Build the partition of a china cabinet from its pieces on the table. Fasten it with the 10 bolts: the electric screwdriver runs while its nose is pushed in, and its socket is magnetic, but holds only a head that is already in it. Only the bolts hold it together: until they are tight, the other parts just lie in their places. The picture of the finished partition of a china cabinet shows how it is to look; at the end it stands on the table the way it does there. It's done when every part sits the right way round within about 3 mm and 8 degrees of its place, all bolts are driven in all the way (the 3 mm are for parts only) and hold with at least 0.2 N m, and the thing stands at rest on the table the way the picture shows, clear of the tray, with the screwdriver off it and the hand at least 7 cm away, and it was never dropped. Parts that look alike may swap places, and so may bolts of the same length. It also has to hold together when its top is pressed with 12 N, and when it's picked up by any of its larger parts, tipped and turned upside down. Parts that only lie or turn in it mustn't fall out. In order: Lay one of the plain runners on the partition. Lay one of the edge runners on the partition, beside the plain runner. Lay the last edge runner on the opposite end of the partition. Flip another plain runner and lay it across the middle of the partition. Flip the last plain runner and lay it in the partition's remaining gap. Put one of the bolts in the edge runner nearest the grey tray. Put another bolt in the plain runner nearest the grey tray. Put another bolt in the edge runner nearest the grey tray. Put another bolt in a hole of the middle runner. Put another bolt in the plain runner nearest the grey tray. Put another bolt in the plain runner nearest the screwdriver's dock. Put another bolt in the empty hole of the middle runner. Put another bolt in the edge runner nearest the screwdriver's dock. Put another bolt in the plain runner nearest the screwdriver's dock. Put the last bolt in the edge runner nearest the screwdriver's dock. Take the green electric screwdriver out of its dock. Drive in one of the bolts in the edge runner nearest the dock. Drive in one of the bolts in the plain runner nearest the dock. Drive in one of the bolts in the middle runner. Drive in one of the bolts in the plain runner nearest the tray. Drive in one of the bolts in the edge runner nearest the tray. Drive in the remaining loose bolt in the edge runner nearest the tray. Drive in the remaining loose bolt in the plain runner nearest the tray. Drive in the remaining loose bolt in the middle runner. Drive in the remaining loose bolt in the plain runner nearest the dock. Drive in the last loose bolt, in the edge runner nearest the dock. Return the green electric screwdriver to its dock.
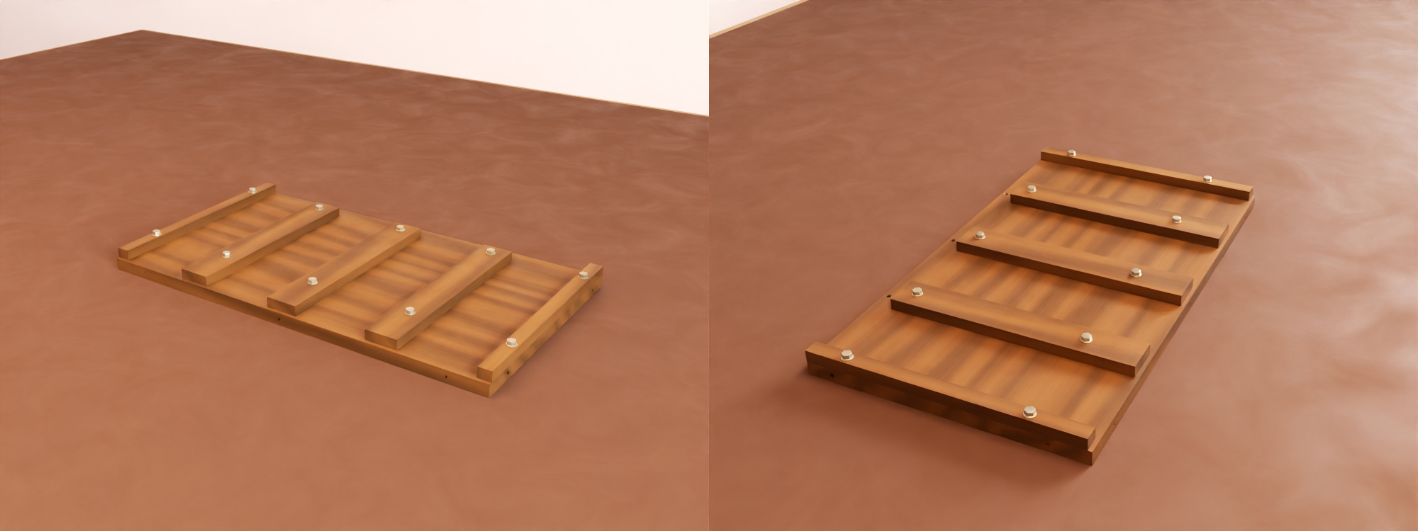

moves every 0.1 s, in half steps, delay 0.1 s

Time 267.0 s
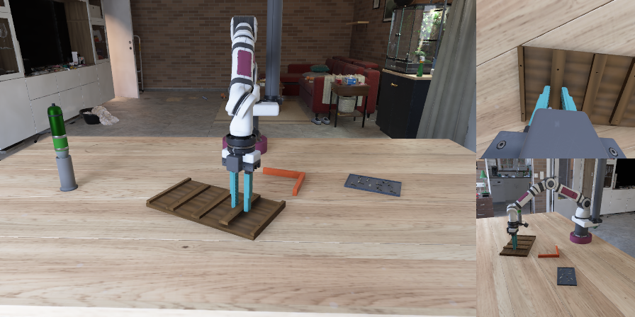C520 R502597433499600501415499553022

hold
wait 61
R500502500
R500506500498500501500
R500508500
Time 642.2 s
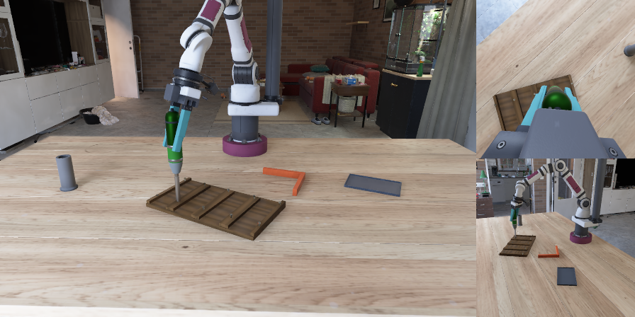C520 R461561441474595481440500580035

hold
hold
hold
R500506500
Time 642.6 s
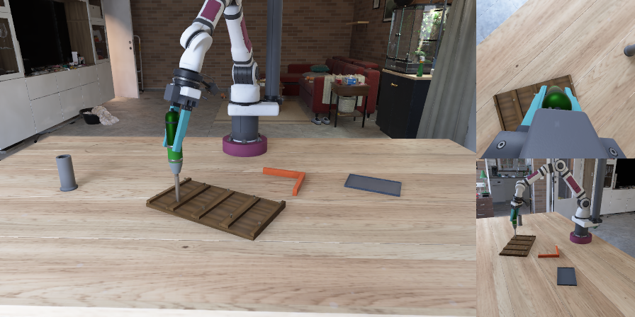C520 R461561441474595481440500580035

hold
R499506498
hold
hold
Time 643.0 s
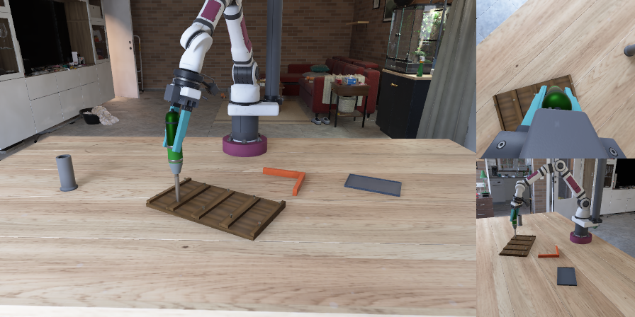C520 R461561441474595481440500580035

R500506500
hold
R500506500
hold
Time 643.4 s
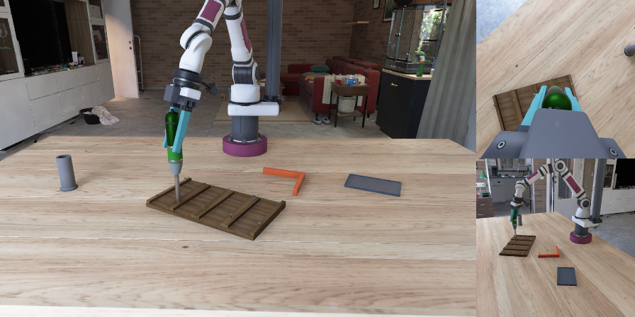C520 R461562441474595481440499580035

hold
hold
hold
R500506500
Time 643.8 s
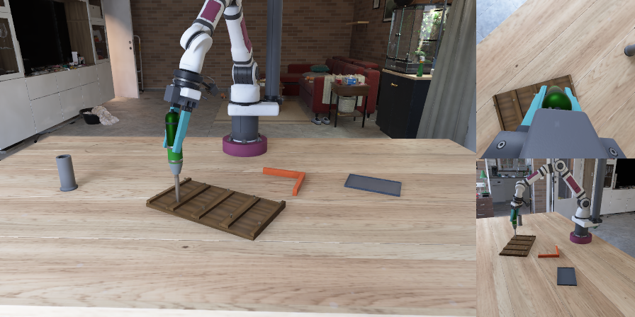C520 R461562441474595481440499580035

hold
hold
hold
hold
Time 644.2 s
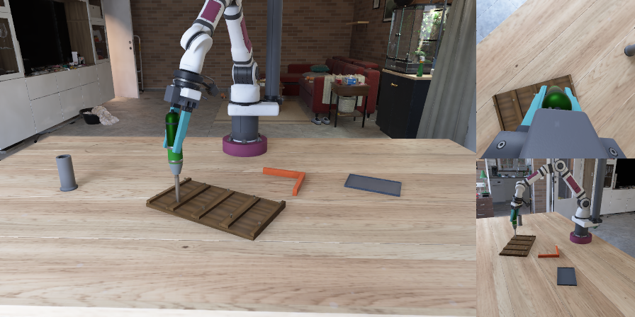C520 R461562441474595481439499579035

hold
hold
hold
hold
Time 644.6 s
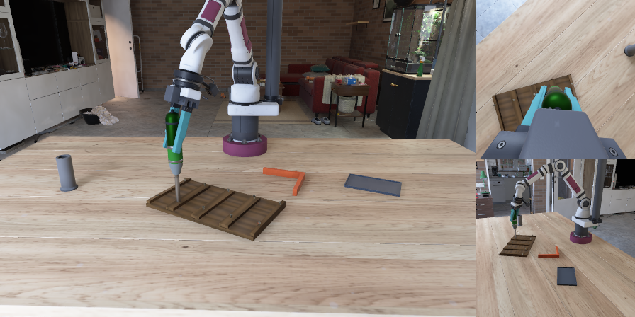C520 R461562441474595481440499580035

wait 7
R500504500
R500500500
R500498500
R500496500
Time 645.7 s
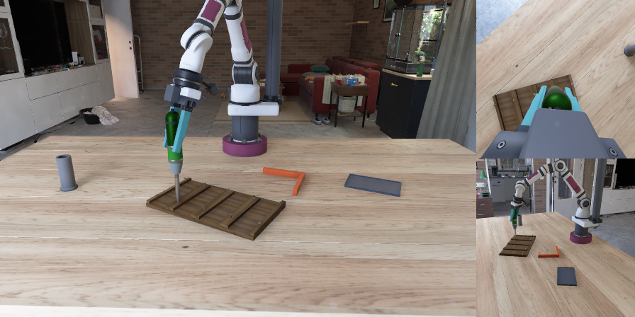C520 R461562441474595481440499580035

R494498499501500494500
R485500496500500487500
R479500496501500482500
R474502495502502479500
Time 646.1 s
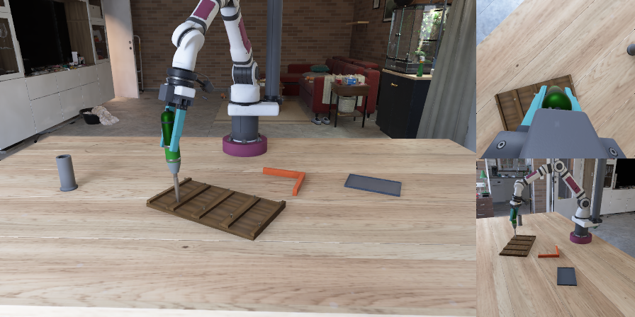C520 R459561440480596482440503580035

R470502493503502478500
R467504492502500476500
R464506492500500477500
R465506494500500477500
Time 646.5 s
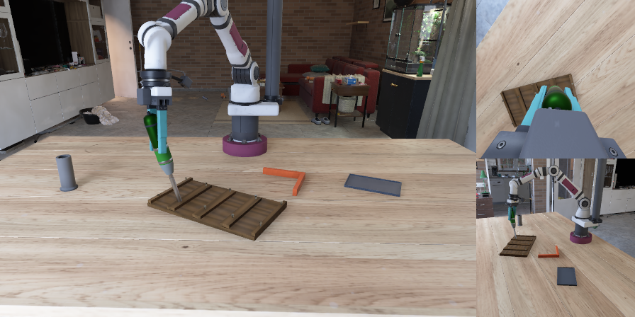C520 R452562439500599486441512580035

R466506495500500477500
R468508494502502479500
R474502495501502484500
R485494496
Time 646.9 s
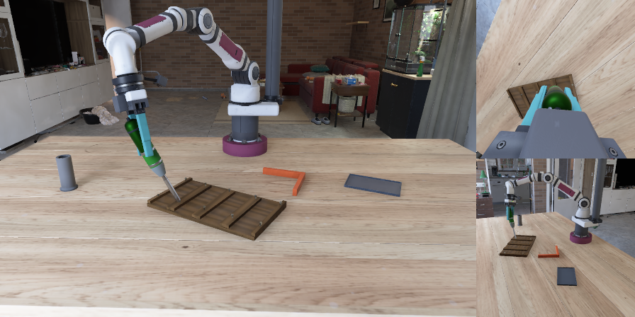C520 R446564438518598488444520581035

R495488496
R502488499499500506500
R504490499499500506500
R502492499500500503500
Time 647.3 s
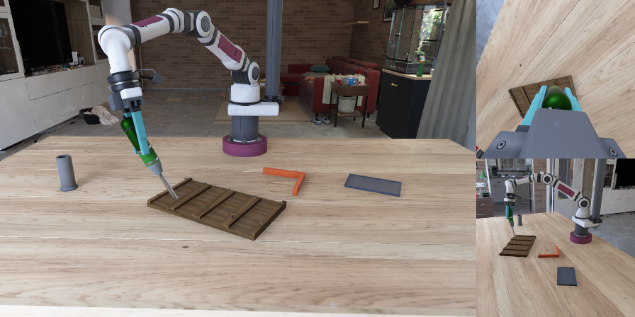C520 R445562438518598487444520581035

R502496499
hold
hold
hold
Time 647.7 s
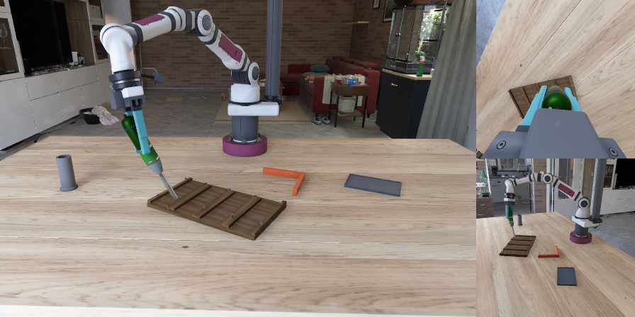C520 R445562437516598487444520581035

hold
hold
hold
hold
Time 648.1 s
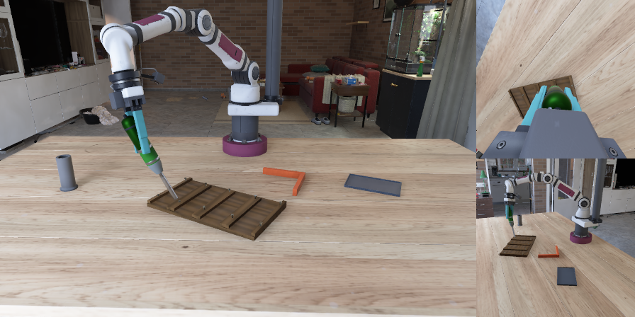C520 R445562437516598487444520581035

hold
hold
hold
hold
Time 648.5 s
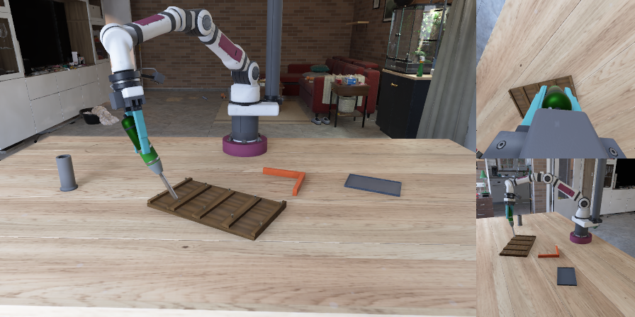C520 R445562437516598487444520581035

hold
hold
hold
hold
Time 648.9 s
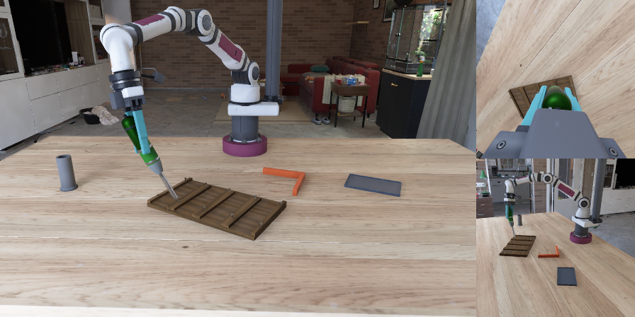C520 R445562437516598487444520581035

hold
hold
hold
hold
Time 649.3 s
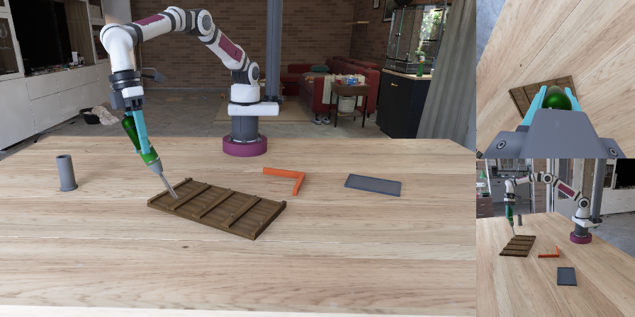C520 R445562437516598487444520581035

hold
hold
hold
hold
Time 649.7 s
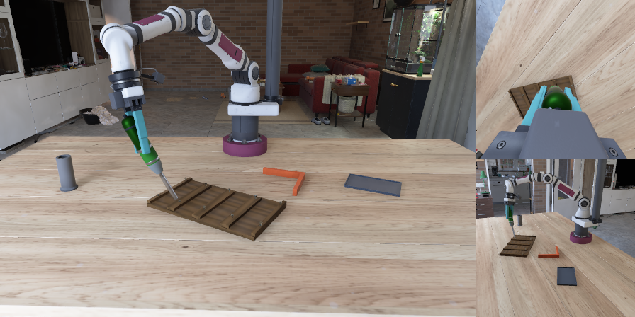C520 R445562437516598487444520581035

hold
hold
hold
hold
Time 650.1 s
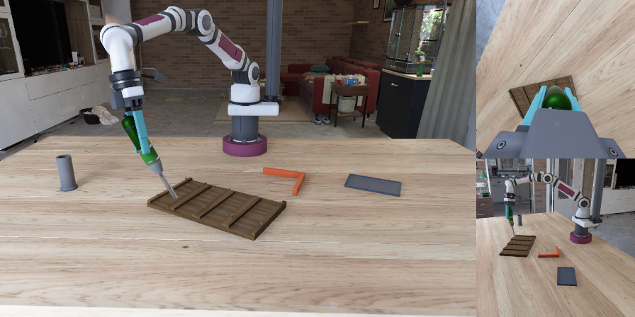C520 R445562437516598487444520581035

hold
hold
hold
hold
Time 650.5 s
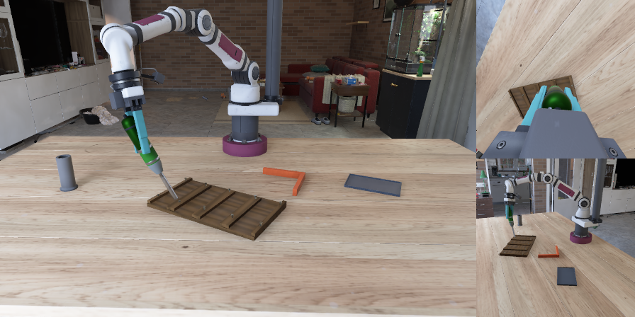C520 R445562437516598487444520581035

hold
hold
hold
hold
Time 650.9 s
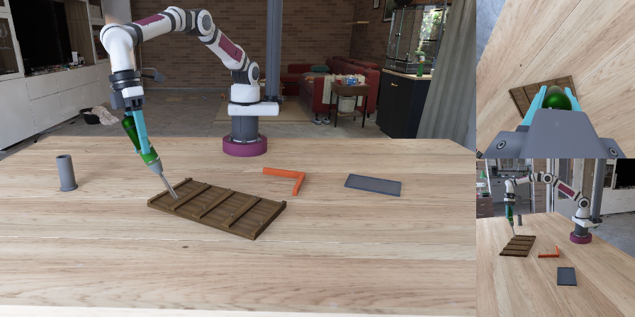C520 R445562437516598487444520581035

hold
hold
hold
hold
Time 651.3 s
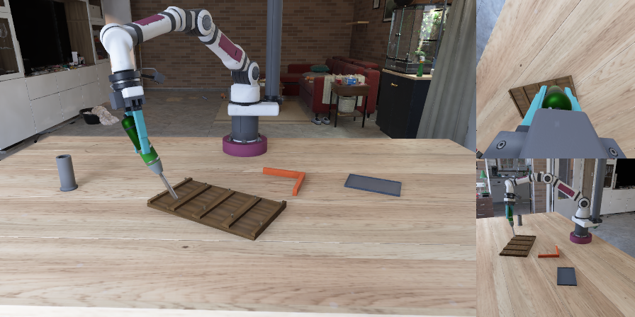C520 R445562437516598487444520581035

hold
hold
hold
hold
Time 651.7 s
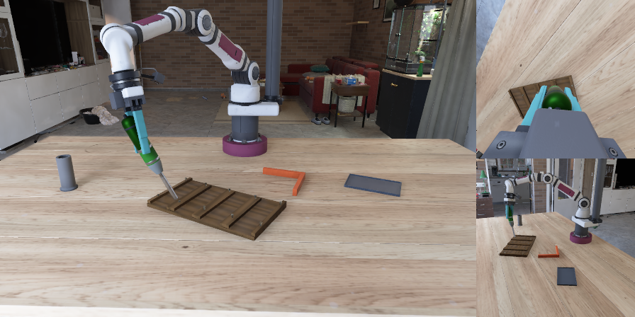C520 R445562437516598487444520581035

hold
hold
hold
hold
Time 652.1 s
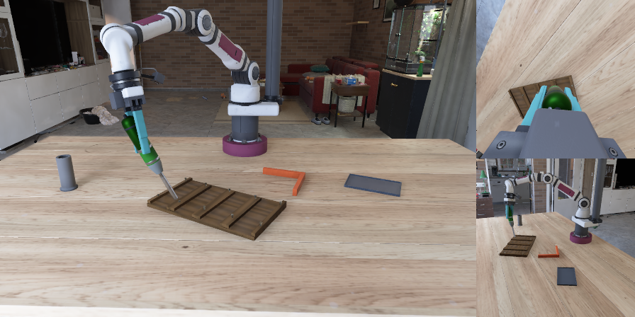C520 R445562437516598487444520581035

hold
hold
hold
hold
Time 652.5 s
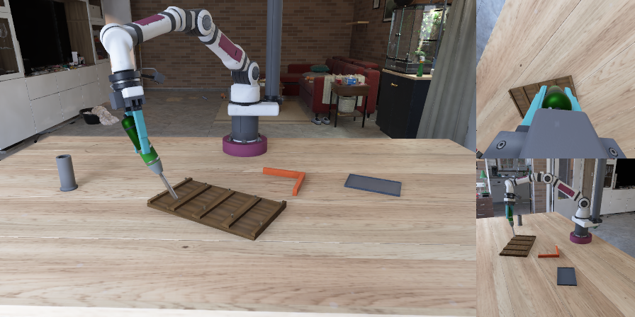C520 R445562437516598487444520581035

hold
hold
hold
hold
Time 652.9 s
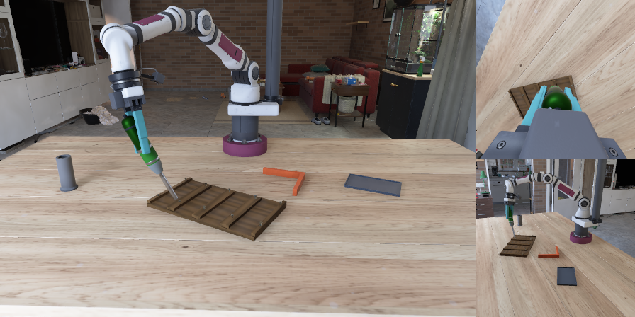C520 R445562437516598487444520581035

hold
hold
hold
R500496500
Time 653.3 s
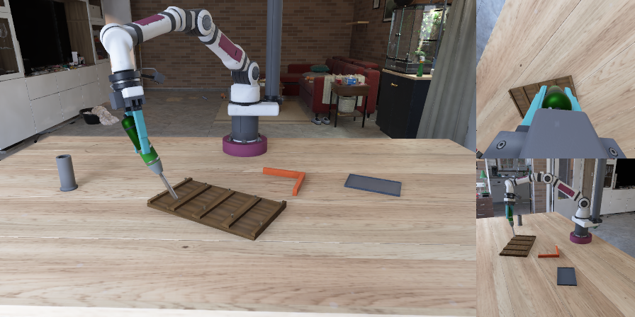C520 R445562437516598487444520581035

R509486496501498504500
R523474490501498512500
R545470484502496519500
R566470475501492524500
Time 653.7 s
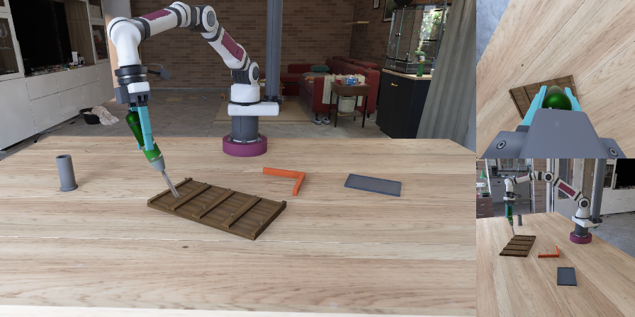C520 R448559436510599488442516580035

R576474475497490530500
R579478479496488531500
R574484482494488525500
R566490488493490520500
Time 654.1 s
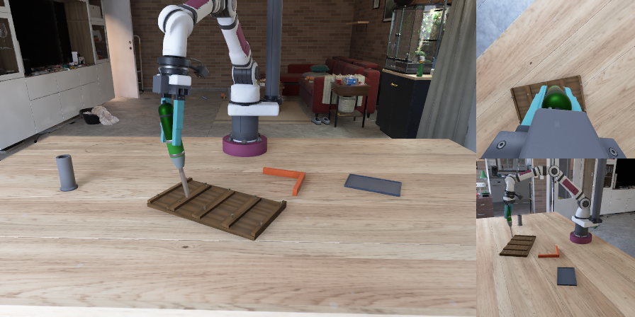C520 R465554431489598485434504575035

R555496494492490516500
R546502498494492512500
R532510499495494506500
R516516501
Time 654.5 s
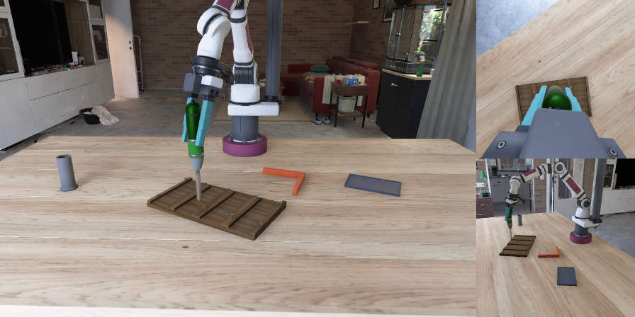C520 R476555430478595478429500571035

R507512502500500500500
hold
R500498500
hold
hold
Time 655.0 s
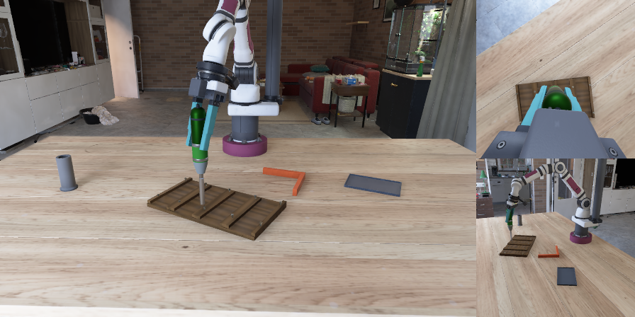C520 R477557430478595478429500570035

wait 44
R501500502
R505504506
R506506508
R504508505
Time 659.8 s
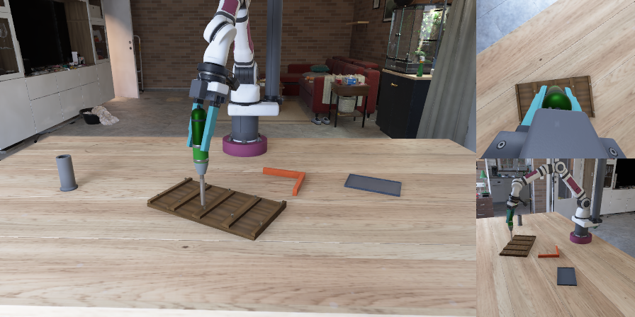C520 R478558430478595477429500570035

R502510503
R502508499
R502506499
R502508499
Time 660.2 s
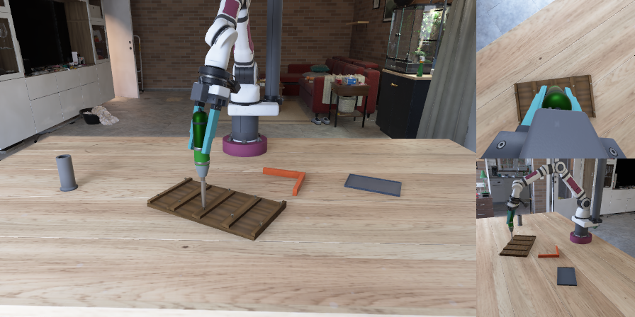C520 R478559431478595478429500570035

R500508500
R500508500
R501508502
R501508502
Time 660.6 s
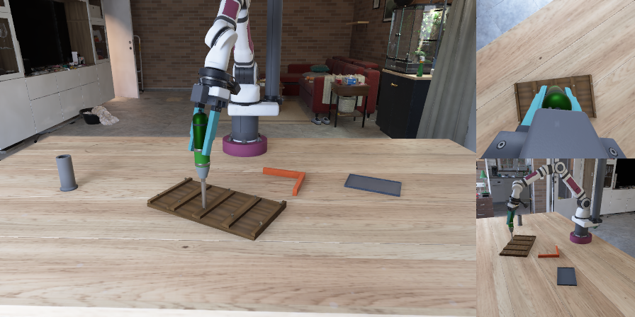C520 R478560431478595478429500570035

R500508500
R500508500
hold
hold
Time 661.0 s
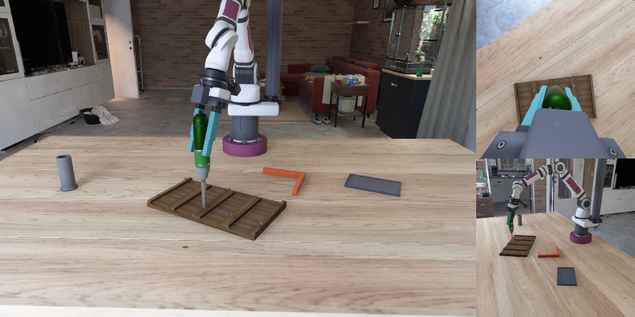C520 R478561431478595478429500570035

R501506502
hold
R502508499500500500500
hold
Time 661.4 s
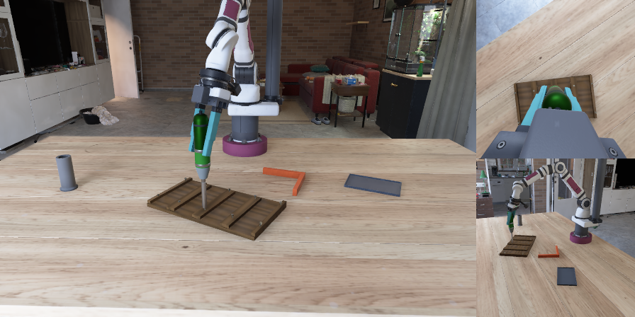C520 R479561431478595477429500570035

hold
hold
hold
hold
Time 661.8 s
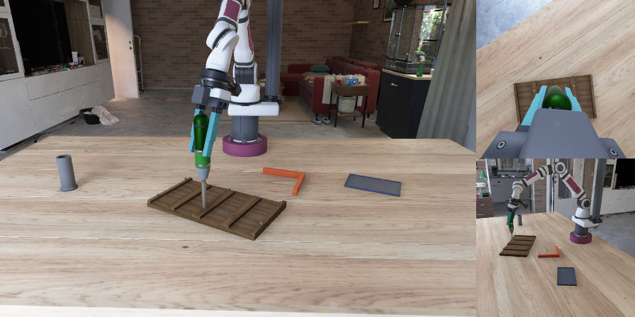C520 R479561431477595478429499570035

hold
hold
R498506501
hold
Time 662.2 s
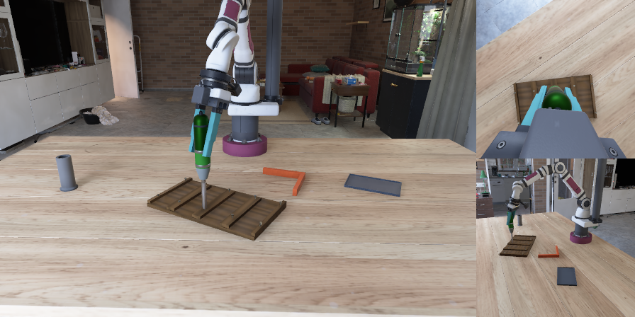C520 R479561431477595478429499570035

hold
R500506500
hold
R500508500
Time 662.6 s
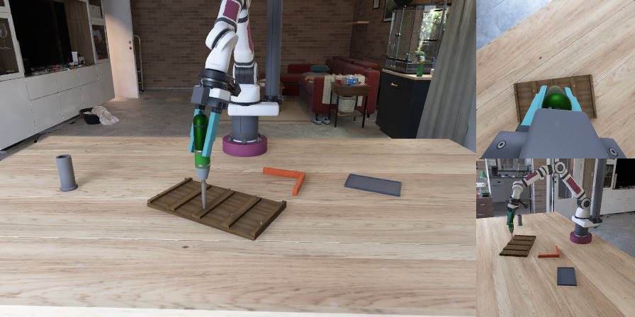C520 R479561431478595478429500570035

hold
hold
hold
hold
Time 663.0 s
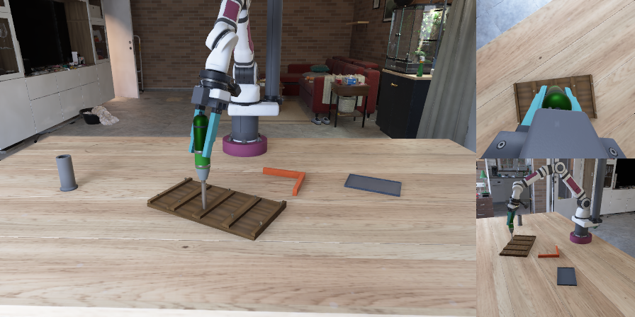C520 R479561431478595478429500570035

hold
hold
R500508500
hold
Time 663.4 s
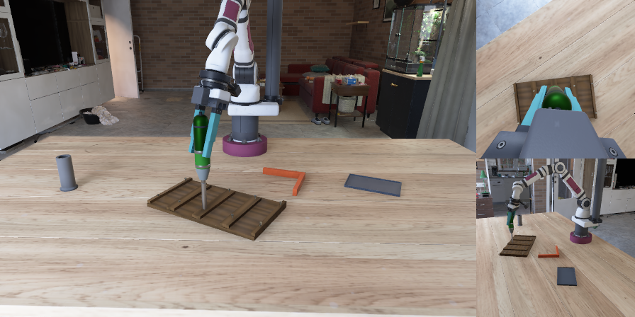C520 R479561431478595478429500570035

hold
hold
hold
hold
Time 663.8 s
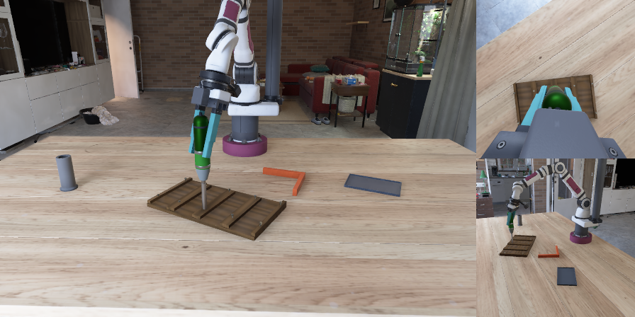C520 R479562431478595478429500570035

hold
R500508500
hold
hold
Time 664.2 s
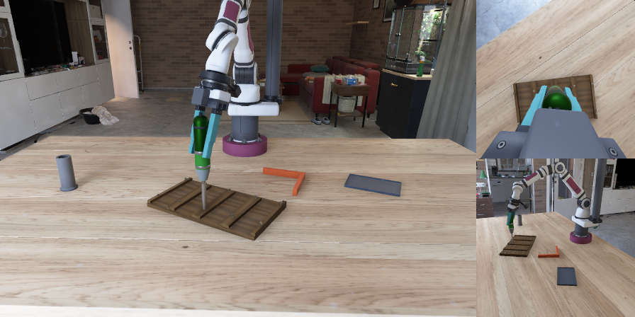C520 R479562431478595478429500570035

hold
hold
hold
hold
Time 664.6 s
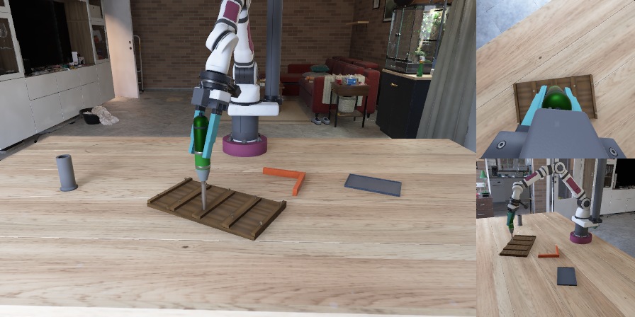C520 R479562431478595478429500570035

hold
hold
hold
hold
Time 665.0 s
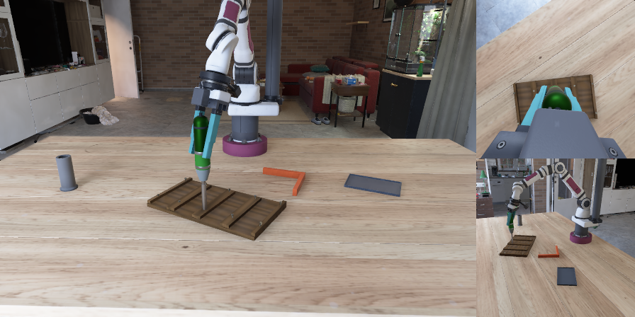C520 R479562431478595478429500570035

hold
hold
hold
hold
